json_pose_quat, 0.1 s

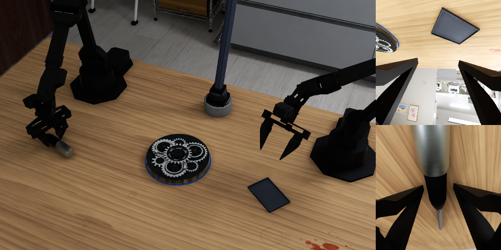R 392 -442 21, -6 -13 -99, 94 -34 -1, 48. L 250 272 127, 70 -20 -68, 24 97 -4, 66. Camera 1323 502 1231, -66 -31 -68, -41 91 -1
{"right": {"position": [0.392, -0.442, 0.021], "rotation": [0.035, 0.815, 0.575, -0.059], "gripper": 0.048}, "left": {"position": [0.250, 0.272, 0.127], "rotation": [0.392, 0.106, 0.911, -0.066], "gripper": 0.066}}

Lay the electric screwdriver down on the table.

{"right": {"position": [0.393, -0.442, 0.035], "rotation": [0.036, 0.815, 0.575, -0.059]}}
